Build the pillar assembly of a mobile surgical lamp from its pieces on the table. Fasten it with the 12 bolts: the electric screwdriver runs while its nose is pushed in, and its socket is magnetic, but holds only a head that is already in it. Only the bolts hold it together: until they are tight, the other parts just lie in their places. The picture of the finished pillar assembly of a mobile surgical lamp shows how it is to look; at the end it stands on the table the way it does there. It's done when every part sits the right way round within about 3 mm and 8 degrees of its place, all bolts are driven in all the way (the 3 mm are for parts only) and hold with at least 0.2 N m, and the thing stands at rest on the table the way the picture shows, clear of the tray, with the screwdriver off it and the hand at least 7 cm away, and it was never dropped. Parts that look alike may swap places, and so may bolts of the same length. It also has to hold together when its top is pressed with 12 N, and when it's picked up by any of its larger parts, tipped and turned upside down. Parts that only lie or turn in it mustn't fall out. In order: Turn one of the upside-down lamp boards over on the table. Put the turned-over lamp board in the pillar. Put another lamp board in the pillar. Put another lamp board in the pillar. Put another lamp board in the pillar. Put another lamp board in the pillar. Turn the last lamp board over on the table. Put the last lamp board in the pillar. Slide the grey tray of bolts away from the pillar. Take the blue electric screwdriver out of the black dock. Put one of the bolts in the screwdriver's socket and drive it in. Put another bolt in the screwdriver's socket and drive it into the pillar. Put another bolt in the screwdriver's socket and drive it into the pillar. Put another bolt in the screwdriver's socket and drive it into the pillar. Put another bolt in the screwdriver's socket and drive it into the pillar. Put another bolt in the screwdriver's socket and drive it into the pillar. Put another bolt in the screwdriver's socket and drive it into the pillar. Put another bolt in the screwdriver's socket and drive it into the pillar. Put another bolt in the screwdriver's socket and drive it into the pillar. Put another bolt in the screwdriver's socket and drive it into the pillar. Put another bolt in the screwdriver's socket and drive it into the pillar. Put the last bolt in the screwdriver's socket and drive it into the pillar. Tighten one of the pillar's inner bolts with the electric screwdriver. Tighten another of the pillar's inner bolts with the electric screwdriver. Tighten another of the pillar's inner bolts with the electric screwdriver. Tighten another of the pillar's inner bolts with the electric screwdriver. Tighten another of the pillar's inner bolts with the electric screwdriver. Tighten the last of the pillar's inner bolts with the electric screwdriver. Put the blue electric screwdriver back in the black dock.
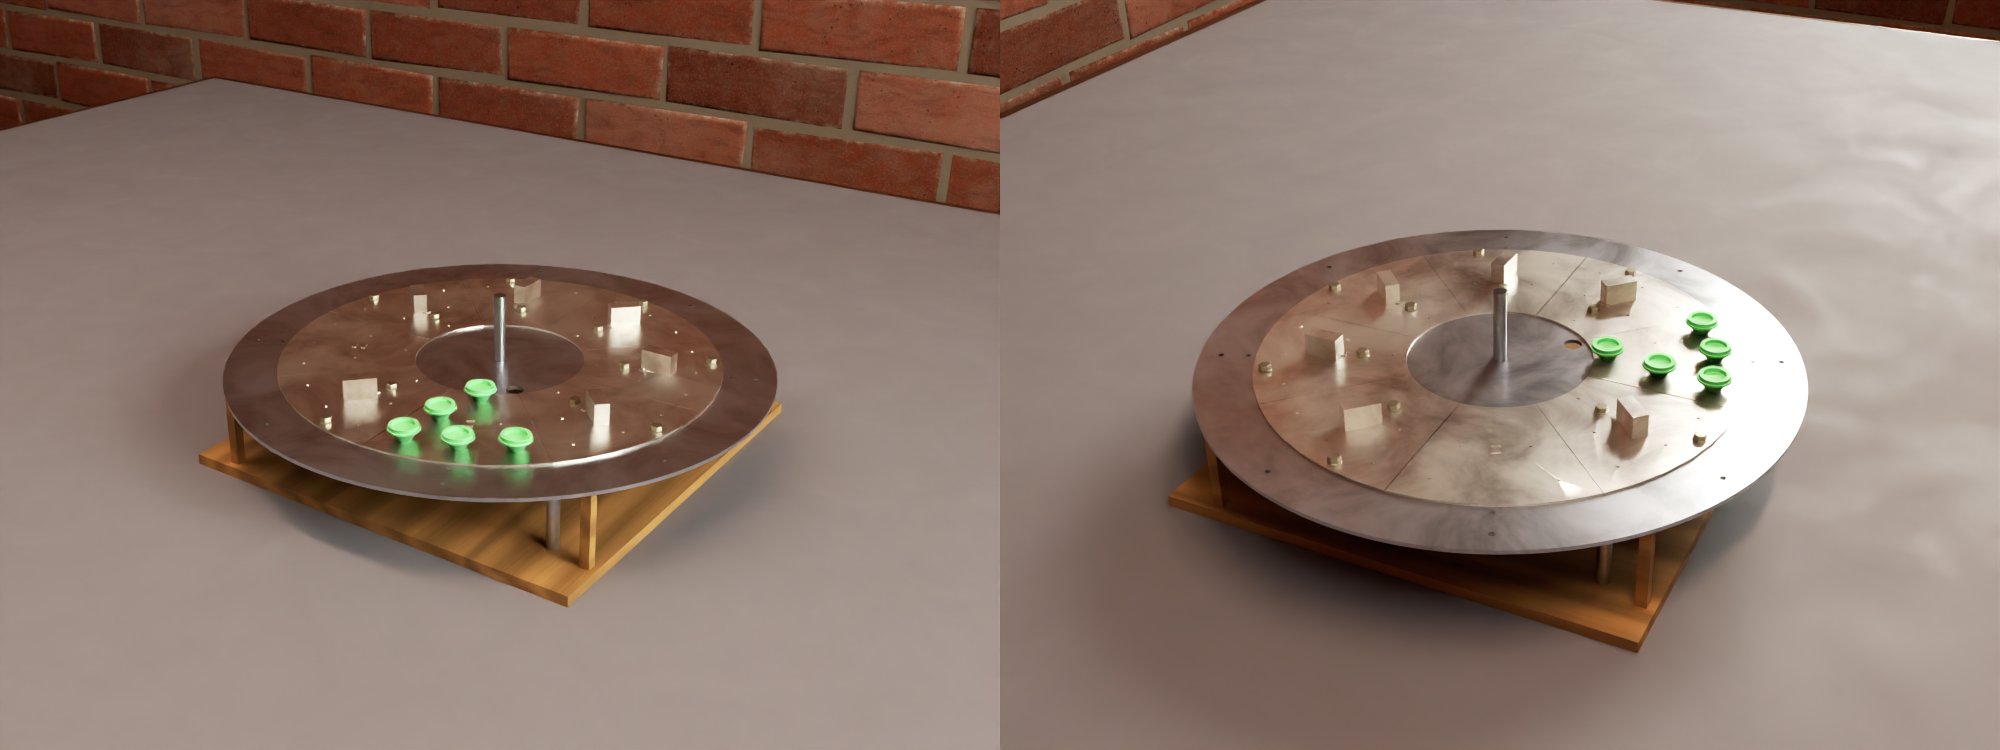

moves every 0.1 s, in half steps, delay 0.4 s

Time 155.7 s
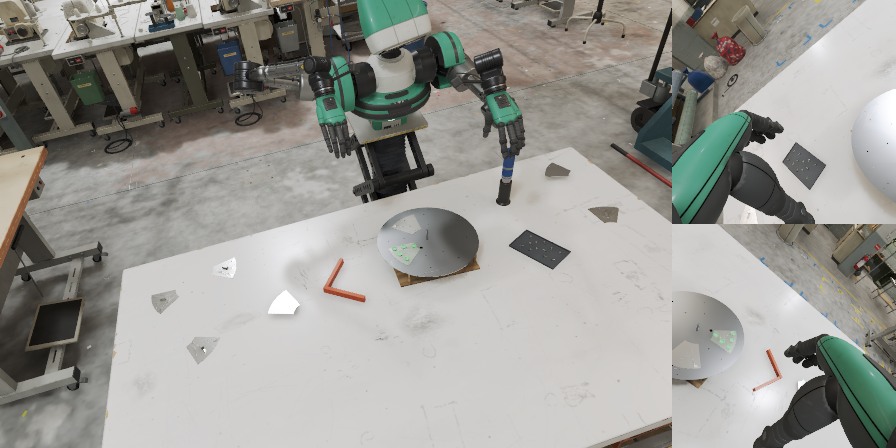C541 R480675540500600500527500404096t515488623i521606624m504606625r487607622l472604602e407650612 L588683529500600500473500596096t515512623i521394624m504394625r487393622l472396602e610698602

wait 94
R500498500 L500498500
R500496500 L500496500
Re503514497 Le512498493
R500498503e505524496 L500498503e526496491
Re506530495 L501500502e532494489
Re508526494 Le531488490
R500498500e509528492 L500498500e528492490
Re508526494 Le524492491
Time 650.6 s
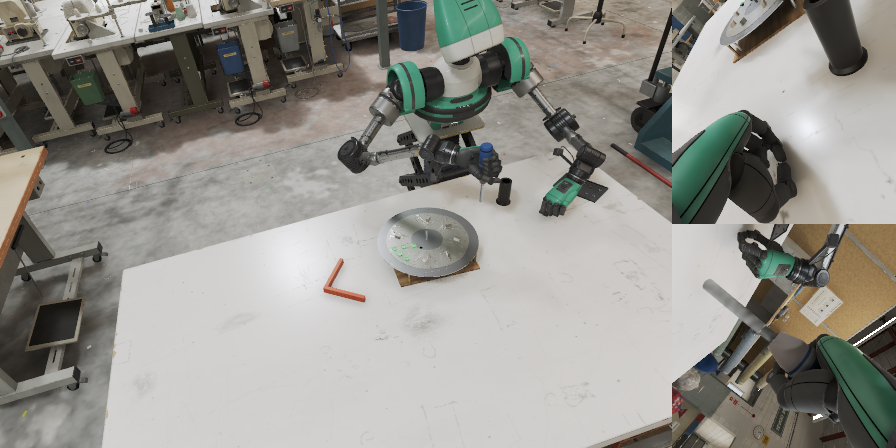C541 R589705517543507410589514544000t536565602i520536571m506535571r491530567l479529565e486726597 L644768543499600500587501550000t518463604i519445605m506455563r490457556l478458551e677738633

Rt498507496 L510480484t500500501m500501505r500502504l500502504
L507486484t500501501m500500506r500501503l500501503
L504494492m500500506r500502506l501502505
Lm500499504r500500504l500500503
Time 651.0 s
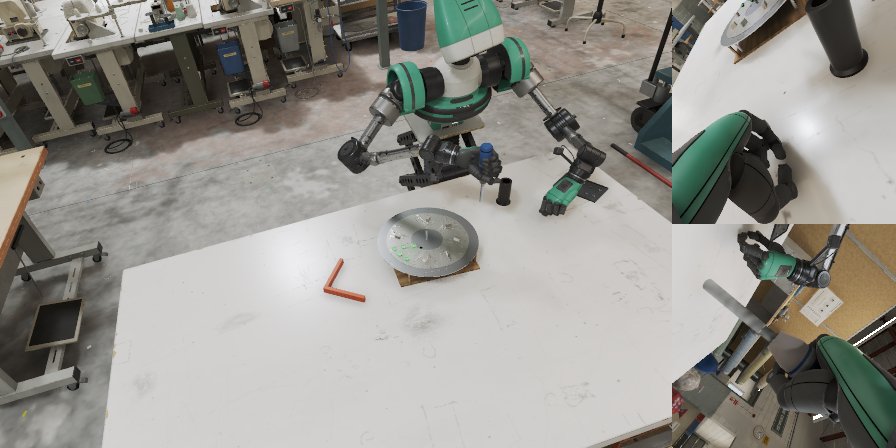C541 R589705517543507410589514544000t536565602i520536571m506535571r491530567l479529565e486726597 L644766543500600500587500550001t518464605i518441608m506455563r490457556l478458551e678737632

Lm500500502r500500504l500500503
Lm500500502r500500502l500500502
Rm499506480 Lm500500502r500500502
Lm500500502r500501502l501501502
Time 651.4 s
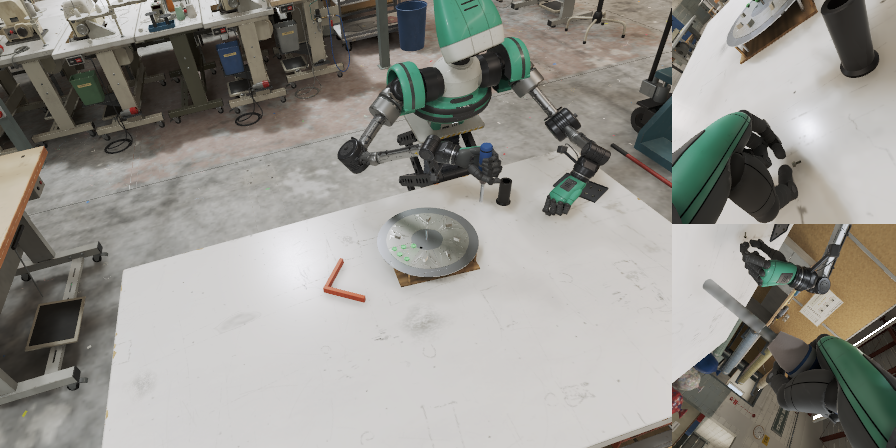C541 R589705517543507410589514544000t536565602i520536571m506535571r491530567l479529565e486726597 L645764540500600500587500550002t518465606i518440608m506456569r490459560l478460555e677736630

Lt500501500
Lm500500501
Lm500501501
hold
Lm500500501
Rm500506481
L497502505
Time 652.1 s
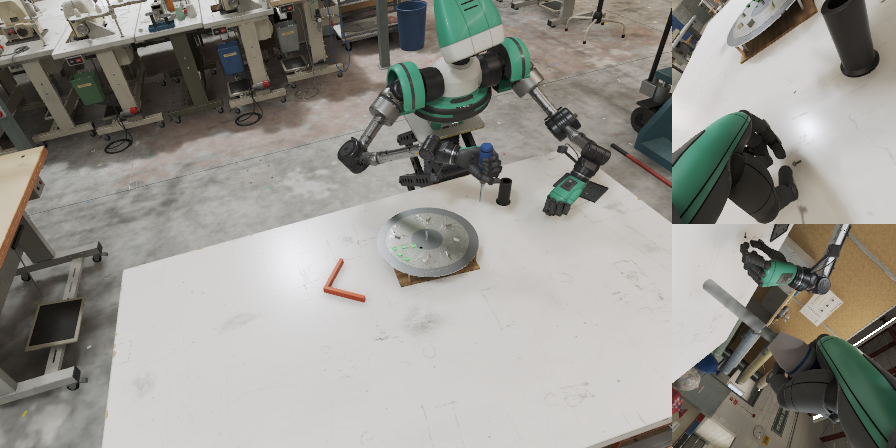C541 R589705517543507410589514544000t536565602i520536571m505535571r491530567l479529565e486726597 L645764540500600500587500550002t518466606i518440608m506456573r490460566l479461560e677736630

L493506511500502500500
L493512511500504500500
L494512508
L495512507500502500500
L498512504
L500508503
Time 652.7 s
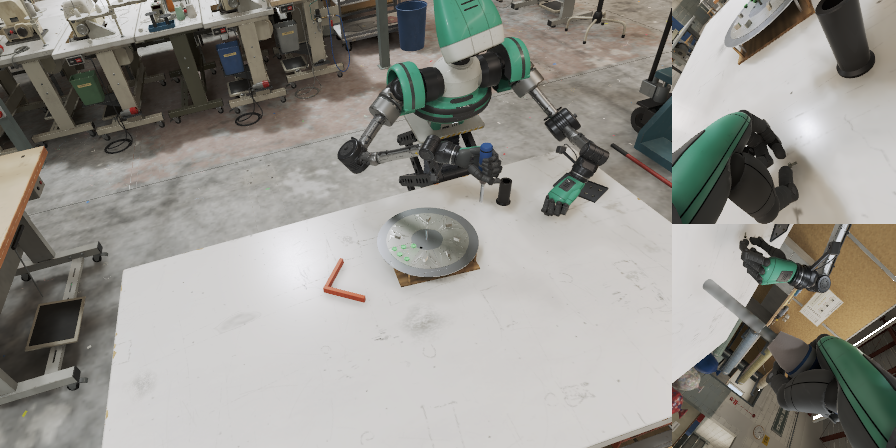C541 R589705517543507410589514544000t536565602i520536571m505535571r491530567l479529565e486726597 L644765542500600500587500549003t518466606i518440608m506456574r490460566l479461560e677737631

hold
hold
hold
hold
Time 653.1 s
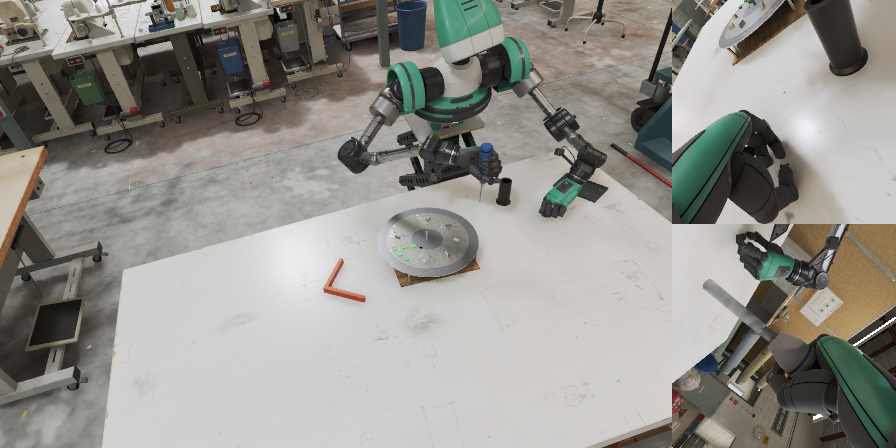C541 R589705517543507410589514544000t536565602i520536571m505535571r491530567l479529565e486726597 L644767542500600500588501548003t518466606i518440607m506456574r490460566l479461560e677738632

hold
Rm501506480l499510483 Lt500496501i501504501
Lt500496500
Lt500496500i501505500
Li500505500
Li500505500
Rm500506481 Lt500499500i500504500
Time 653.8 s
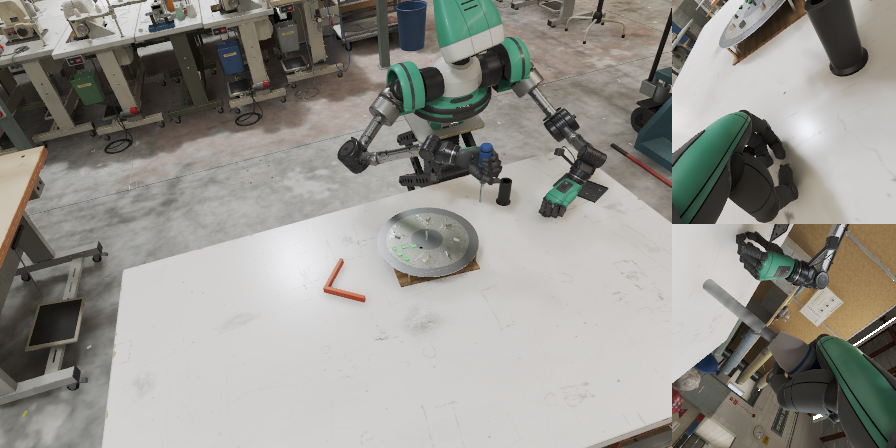C541 R589705517543507410589514544000t536565602i520536571m506535571r491530567l479529565e486726597 L643767542499600500588501548000t518463607i519443608m506456574r490460566l479461560e677738632

L503506500t499497500
Lt500496500i500500501
L504508502t500499499i500501499
Lt501498498i501504498m500500498r500499498l500500498
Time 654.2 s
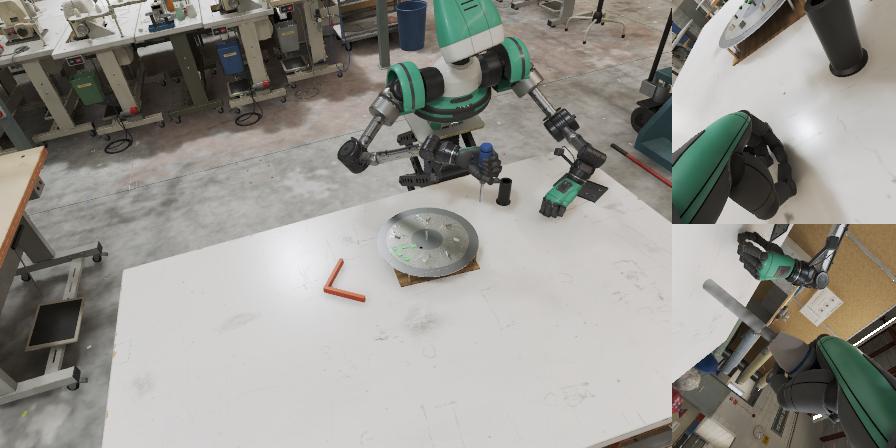C541 R589705517543507410589514544000t536565602i520536571m506535571r491530567l479529565e486726597 L643767543499600500588501548000t518461606i519447608m506456574r490460566l479461560e677738632

L501506502m500500497r500500497l500500497
Lm500500497r500500497
L503506503t500497498m500500497r500500497l501500497
Rl499510482 Lt500496498i501505498m500500497r500500497
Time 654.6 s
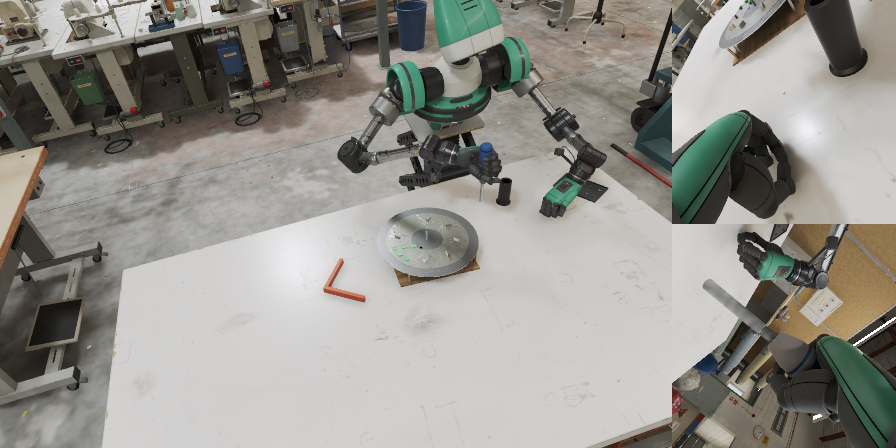C541 R589705517543507410589514544000t536565602i520536571m506535571r491530567l479529565e486726597 L643767543499600500588501548000t518460606i519447607m507456574r490460566l479461560e677738632

Lt500495498m500500497r500500497l501499498
Rm499506481 Lt500495497i500506497m500500497r500500497l500500498
Lm500500497l500500498
Lm500500497r500499497l500499498
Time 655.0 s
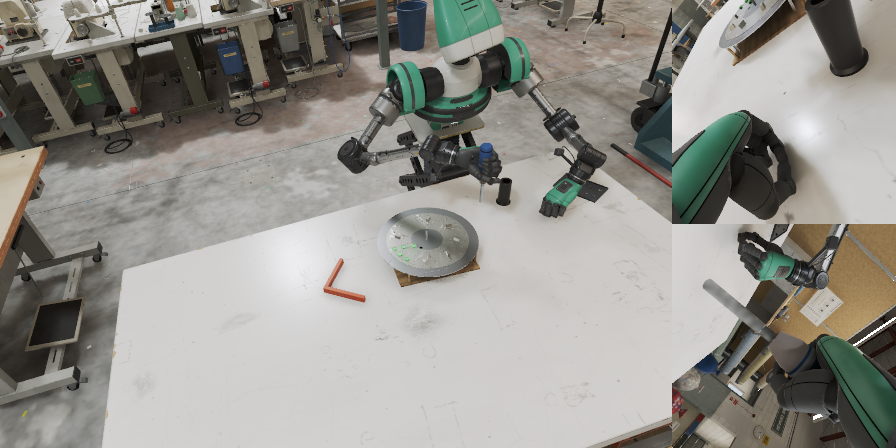C541 R589705517543507410589514544000t536565602i520536571m506535571r491530567l479529565e486726597 L643767542499600500588501548000t518460606i520447607m507456570r490460562l479461556e677738632

Lm500500497
Ll500499499
Lm500499498r499499499l500499499
hold
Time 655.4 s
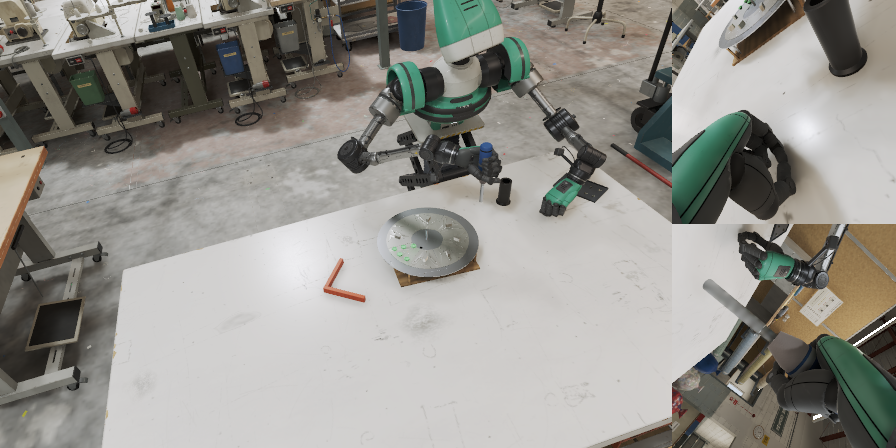C541 R589705517543507410589514544000t536565602i520536571m505535571r491530567l479529565e486726597 L643767543499600500588501548000t518460606i519447607m507456566r490460559l479461553e677738632

R507508499503500500500m500506480 L501500502r500499499l500499499
R516522497507498499500 L500492503499502498500r500499499
R534536490517496496500 L499486506493506498500e498504504
R551546486526496491500 L499484508490512498500
R566550482537494488500 L497488513486518496500r500499500
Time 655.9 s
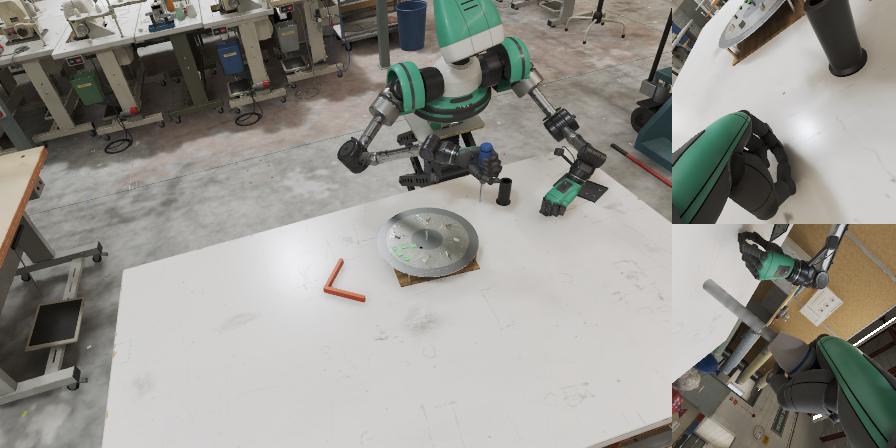C541 R589705517543507410589514544000t536565602i520536571m505535571r491530567l479529565e486726597 L643767543499600500588501548000t518460606i519448607m507455563r490458557l479459551e677738632

R576552479544490487500 L499494514485522494500
R582546476548490486500 L499498514482524494500
R584544472550490485500 L499498514479526494500
R582544471550490485500 L498498517479526494500
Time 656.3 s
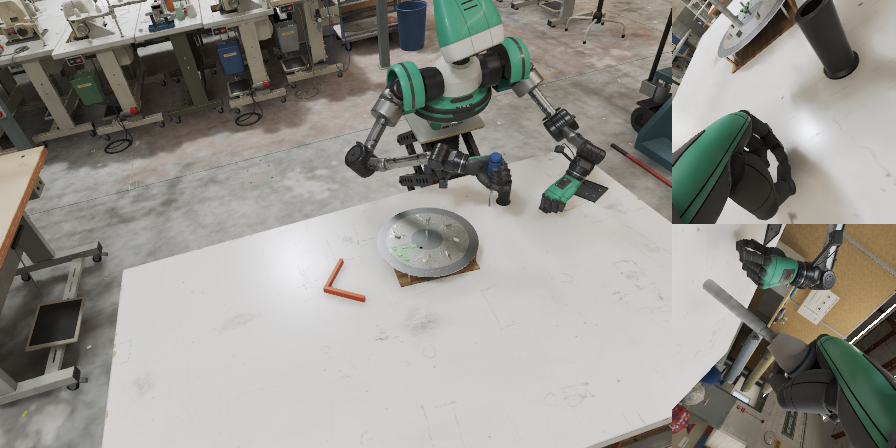C541 R598715515546518413588504547000t536565602i520536571m505535571r491530567l479529565e492730594 L643765544501600495591501542000t518460606i519448607m507455563r490458556l478458551e677738633

R582546474550490485500 L501498517479528497500
R583548481545490486500 L500500516479528497500
R583552491539492488500 L500500516477526498500
R576552504532494492500m501506481 L500498516479526499500
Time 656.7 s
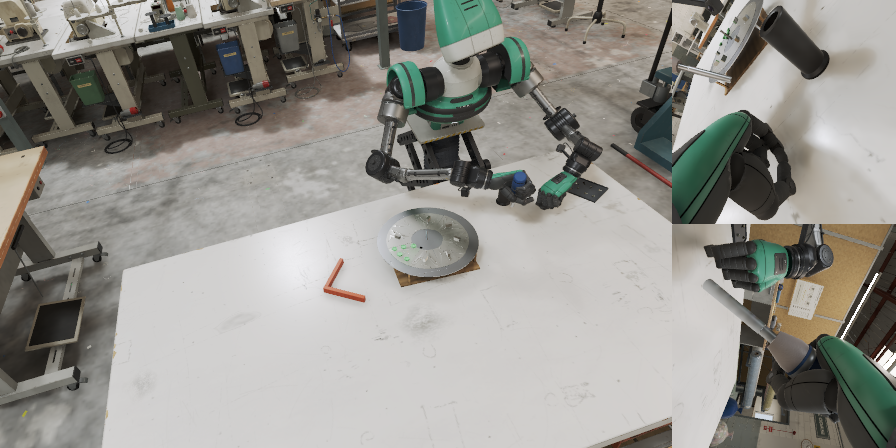C541 R615726509555540427583477550000t536565602i520536571m505535571r491530567l479529565e510734587 L643764546503598480597502524000t518460606i519448607m507455563r490457556l478458551e679740636

R567550515523496494500t497507496 L501498514479526499500
R556546521515498496500 L500498513482524500500
R548542523512498498500 L500500513484522500500
R536536525509500498500m500506481e520510509 L500502513487518500500
